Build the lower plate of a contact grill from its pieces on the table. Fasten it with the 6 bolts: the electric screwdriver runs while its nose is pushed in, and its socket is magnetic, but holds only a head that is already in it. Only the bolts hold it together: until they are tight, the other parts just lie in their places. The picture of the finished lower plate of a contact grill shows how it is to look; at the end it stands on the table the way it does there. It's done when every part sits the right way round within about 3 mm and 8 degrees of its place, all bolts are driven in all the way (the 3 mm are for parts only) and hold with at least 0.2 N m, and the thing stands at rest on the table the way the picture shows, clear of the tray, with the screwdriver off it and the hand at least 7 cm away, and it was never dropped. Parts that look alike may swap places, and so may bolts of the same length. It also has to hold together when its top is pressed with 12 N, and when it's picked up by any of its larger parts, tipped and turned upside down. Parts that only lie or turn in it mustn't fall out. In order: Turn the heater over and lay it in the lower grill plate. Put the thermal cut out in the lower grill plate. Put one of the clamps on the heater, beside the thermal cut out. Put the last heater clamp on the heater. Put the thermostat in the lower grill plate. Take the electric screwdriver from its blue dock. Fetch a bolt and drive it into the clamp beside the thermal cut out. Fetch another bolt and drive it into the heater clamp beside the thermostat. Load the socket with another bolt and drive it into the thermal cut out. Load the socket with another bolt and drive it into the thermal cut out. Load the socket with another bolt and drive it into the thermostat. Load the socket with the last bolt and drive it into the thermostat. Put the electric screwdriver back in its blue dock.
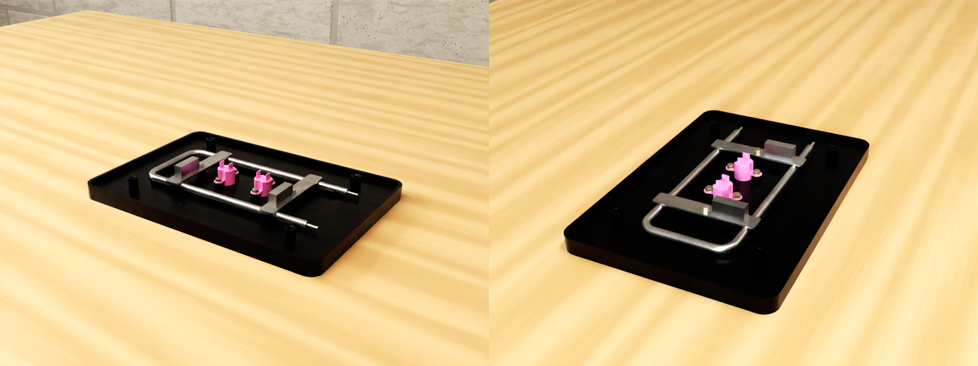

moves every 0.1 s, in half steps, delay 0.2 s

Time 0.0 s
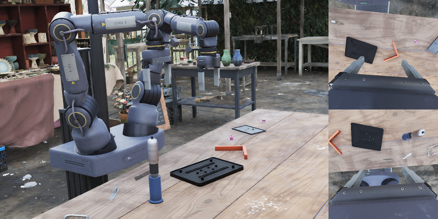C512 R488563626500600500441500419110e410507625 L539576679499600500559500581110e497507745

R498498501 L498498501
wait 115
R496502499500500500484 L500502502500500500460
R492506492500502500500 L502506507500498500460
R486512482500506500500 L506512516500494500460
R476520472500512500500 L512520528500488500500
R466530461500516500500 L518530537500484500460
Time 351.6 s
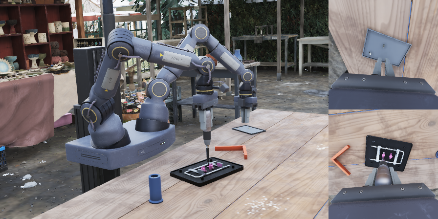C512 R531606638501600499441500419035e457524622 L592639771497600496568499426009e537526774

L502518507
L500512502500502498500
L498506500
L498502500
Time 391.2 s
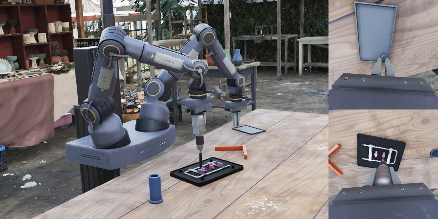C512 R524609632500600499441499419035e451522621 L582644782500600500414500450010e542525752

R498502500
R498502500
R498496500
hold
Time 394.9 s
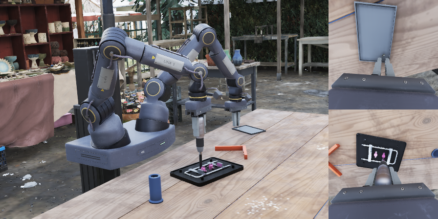C512 R524611632500600499441499419035e452523620 L582644782500600500414500450010e542525752

hold
R498506500
hold
hold
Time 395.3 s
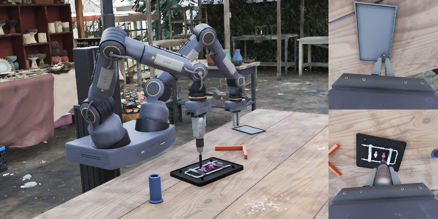C512 R524611632500600499441499419035e452523620 L582644782500600500414500450010e542525752

hold
hold
R496506499
hold
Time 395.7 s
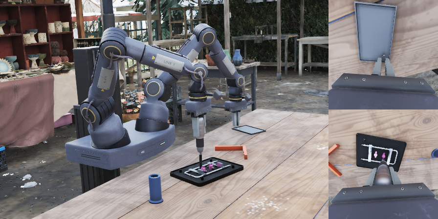C512 R524611632500600499441499419035e452523620 L582644782500600500414500450010e542525752

hold
hold
hold
hold
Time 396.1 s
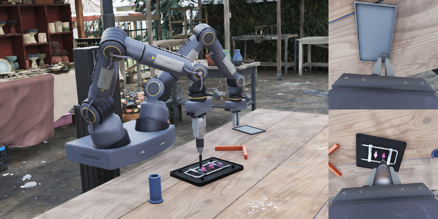C512 R524611632500600499441499419035e452523620 L582644782500600500414500450010e542525752

R498506500
hold
R498506500
hold
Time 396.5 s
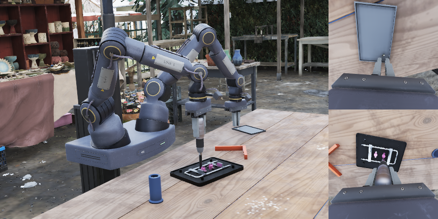C512 R524612632500600499441499419035e452523620 L582644782500600500414500450010e542525752

hold
hold
hold
hold
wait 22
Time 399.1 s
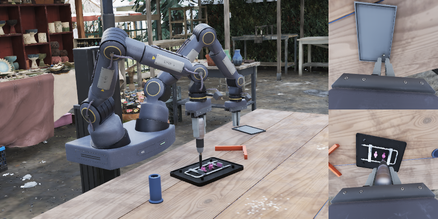C512 R524612632500600499441499419035e452523620 L582644782500600500414500450010e542525752

hold
hold
hold
hold
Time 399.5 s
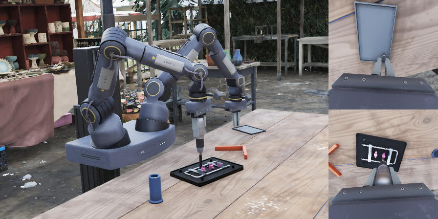C512 R524612632500600499441499419035e452523620 L582644782500600500414500450010e542525752

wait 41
L498498500500500500490
L498500501500498500500
R496504499 L496500501500496500500
R496500499500496498500 L496504501
R496498499500494498500 L498506500
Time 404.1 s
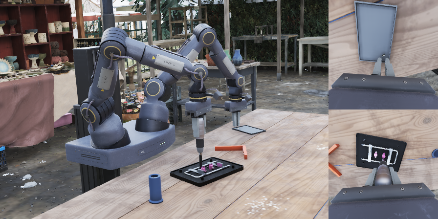C512 R524612632500600499441499419035e452523620 L582645783500600500414500449009e542526752

R498494500500494500500 L498506500
R498490500500492500500 L498504500
R498482500
R498470500 L498500501
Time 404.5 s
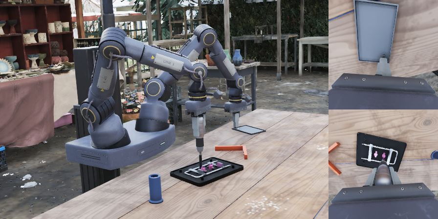C512 R524611632500600499445499416035e451523620 L582646782500600500414500448000e543526752

R498464501500504500500 L500500498
R498464501500508500500 L501500494
R498470500500508500500 L502498492
R498478500500506500500 L501498494
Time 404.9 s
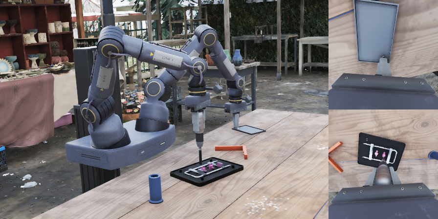C512 R524604632500600499444499417035e449521622 L582647782500600499414500448000e543527751

R498486500500504500500 L504498493
L502498492
L501498494
hold
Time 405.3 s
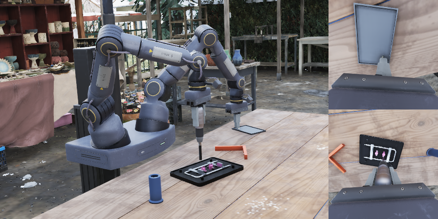C512 R524601632500600499441499419035e449520622 L583646780500600500414500448000e544527750

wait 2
L496496501
L496494501500498500514
L498492501500498500510
L498492501
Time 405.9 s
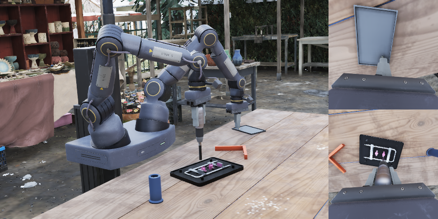C512 R524601632500600499441499419035e449520622 L583646780500600500415500448000e543526750

L498492501
L498492501
hold
hold
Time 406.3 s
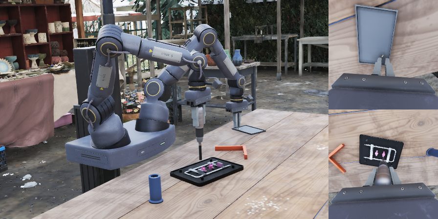C512 R524601632500600499441499419035e449520622 L583645781500600500415500447010e543526750

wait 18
L498498500500504500500
L500500500500508500500
L502502500500516498500
L502504500500524498500
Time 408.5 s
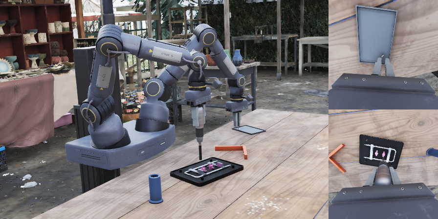C512 R524601632500600499441499419035e449520622 L583645781500600500414500449010e543526751

L502506500500528500500
L504508501500528500500
L504508501500522500500
L502506500500516500500
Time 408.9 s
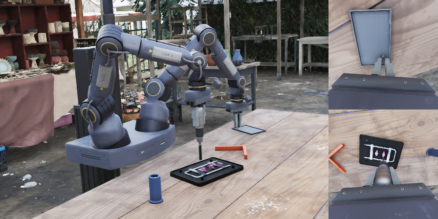C512 R524601632500600499441499419035e449520622 L584646781500600500407500462010e543526752

L500506502500508500500
L498504500
L498502500
L498502500
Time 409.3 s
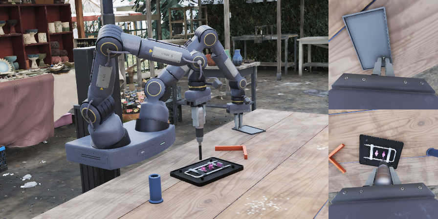C512 R524601632500600499441499419035e449520622 L585648781500600500403500474010e544527753

L498502500500500500490
R498498501
hold
hold
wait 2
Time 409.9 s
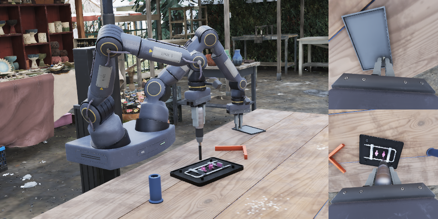C512 R524601632500600499441499419035e449520622 L585648781500600500403500474010e544528753

hold
hold
hold
hold
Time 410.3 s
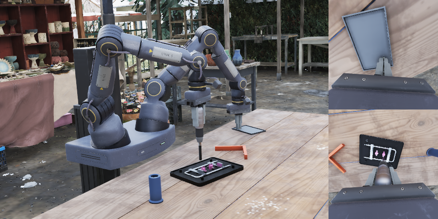C512 R524602632500600499441499419035e449520622 L585648781500600500403500474001e544528753

hold
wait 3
R497494505 L496500499
R497490514 L496496499
R497486528 L496488499
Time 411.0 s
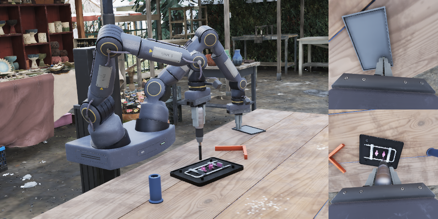C512 R524601632500600499441499419035e449520622 L585648781500600500403500474002e544528753

R498480541 L498478500
R498472557 L497470497498502500500
R497466571 L493462494498502501500
R499464582 L486460480493504502500
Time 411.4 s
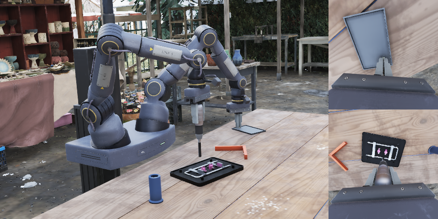C512 R524599637500600499441499419035e449519624 L585646781500600500403500474002e543526753

R500462586 L480464464488508505500
R500466586e519496523 L470472447484512508500
R499470582 L461480431479514511500
R498478567 L454488419474516512500
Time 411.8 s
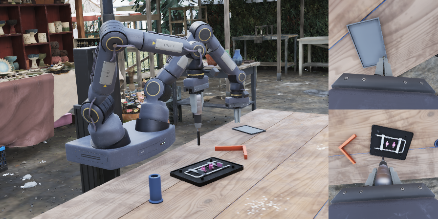C512 R524591657500600499441499419035e452516631 L582638775497600493402496479002e536520754

R497488553 L451494412470518513500
R497498536 L448496407468520513500
R497504520 L448496409469520511500
R498506510 L448496407467518510500
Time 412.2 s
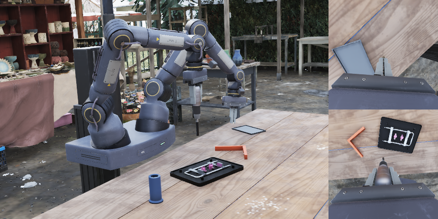C512 R525588669500600499441499419035e455516635 L574636760487597478401485491002e533519755

R497506503 L450496410467518508500
L450496410465518508500
R496500499 L450496410465516508500
L448494409466516506500
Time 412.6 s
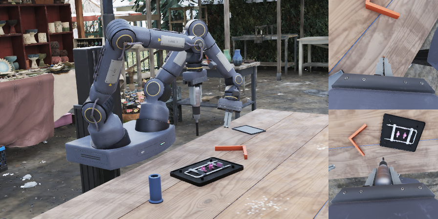C512 R525590672500600499441499419035e457516636 L561635738474586456403477512002e534519757

R498498500 L448494409464516506500
L449492412464514504500
L449494412464512504500
L450492410462512503500
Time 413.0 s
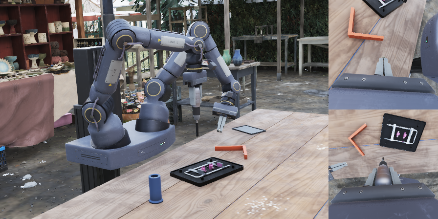C512 R525590672500600499441499419035e457516636 L552635721465573441407477528002e537521757

L452492410462512503500
L449492412463510501500
L449492412463508501500
L451492414465508502500
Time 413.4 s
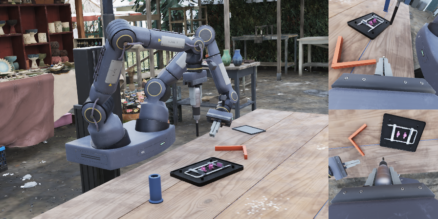C512 R525590672500600499441499419035e457516636 L540633699455551426411485544002e546529755

L459494422469506501500
L463496431476504498500
L465498440480502499500
L472498456488502499500e518526476
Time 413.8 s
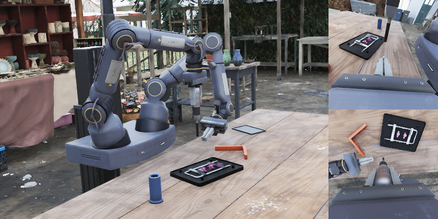C512 R525590672500600499441499419035e457516636 L530632681451531419414496551002e554539751

L480500472494500501500
L488500483
L492500490
L495500495
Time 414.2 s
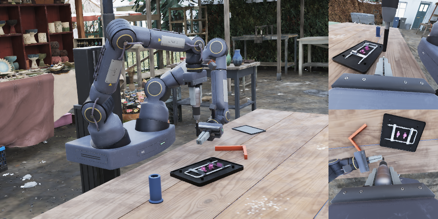C512 R525590672500600499441499419035e457516636 L525632673450524417414500552002e556543747

hold
hold
hold
hold
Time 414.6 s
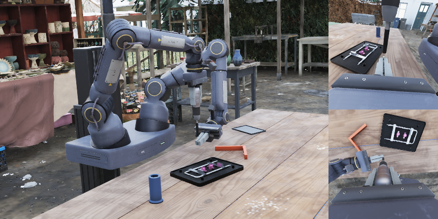C512 R525590672500600499441499419035e457516636 L525632671450524417414500551002e557543747

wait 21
R496500499500510500500
R496506499500528500500
R498508500500540500500
R498508500500540498500
R497506497500540500500 L498498500
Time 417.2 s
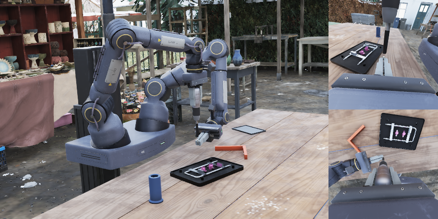C512 R525591672500600499433499425035e457515636 L525632671450524417414500551002e557543747

R496504499500538500500
R500502500500540500500e503500505
R498502500500540500500
R498502500500540500500
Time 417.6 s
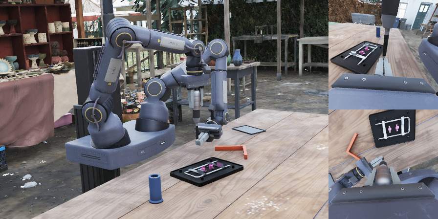C512 R525593672500600499413499451035e456514638 L525632671450524417414500551002e557543747

R498500501499540498500
R498500501500506500500
R498500500500450500500
R498500500500410500500
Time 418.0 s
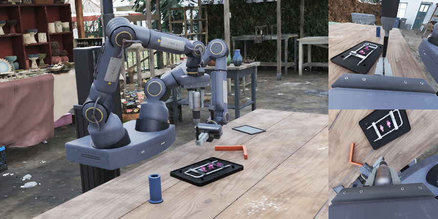C512 R525594672500600499403499476035e456514640 L525632671450524417414500551002e557543747

R498500501500398500500e511518472
R495500503500398500500
R495500503500398500500
R496500501500398500500
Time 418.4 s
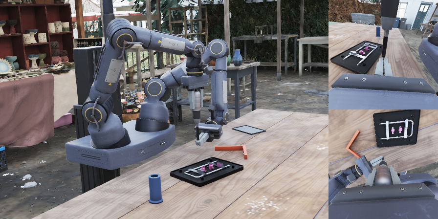C512 R525594672500600499429499430035e457516636 L525632671450524417414500551002e557543747

R496498499502398500500
R497498497502446500500
R497498497500528500500e500500500
R498498500500584502500
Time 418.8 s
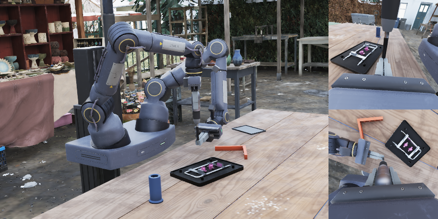C512 R524594672501600499497499400035e459519631 L524632671450524417414500551001e557543747

R500498500500602502500
R500498500498604500500
R498498501498604500500
R498498501498604500500
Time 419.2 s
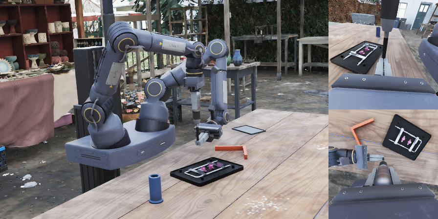C512 R525594672500600500455500411035e458517634 L524632671450524417414500551001e557543747

R496498501498600500500e495490519
R496498499500550500500
R496498499502474500500
R496498499502416500500
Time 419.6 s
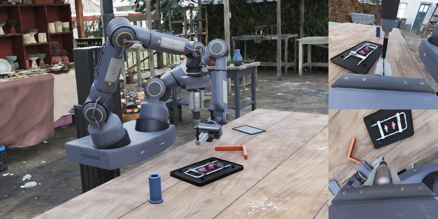C512 R525594672500600498404500472035e456514639 L524632671450524417414500551002e557543747

R496498501500398500500
R496500499500424500500
R498500500500464502500
R498500500500490502500
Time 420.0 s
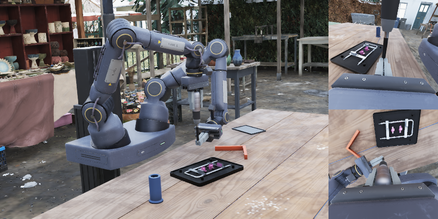C512 R525594672501600499428500430035e457516636 L525632671450524417414500551002e557543747

hold
hold
hold
hold
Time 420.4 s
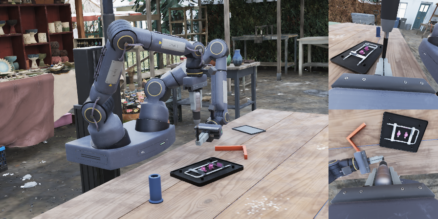C512 R525595672500600499441499419035e458516635 L524632671450524417414500551001e557543747

hold
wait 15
L498498500500500500514
L498498500500500500509
hold
